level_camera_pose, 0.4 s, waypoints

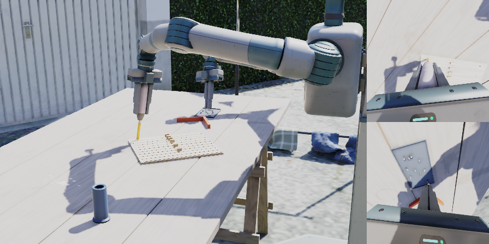R 107 564 2106, -6 92 -39, 76 -20 -61, 2. L -176 491 1771, -15 99 -6, 84 16 51, 35. Base. Camera 618, 0 29 96, 100 2 0
R527641777494592461576480439002 L456623693485599494584516551035 B500500500

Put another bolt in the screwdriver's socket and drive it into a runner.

R531640764509577436509436424000 L464625696459589483576544548000
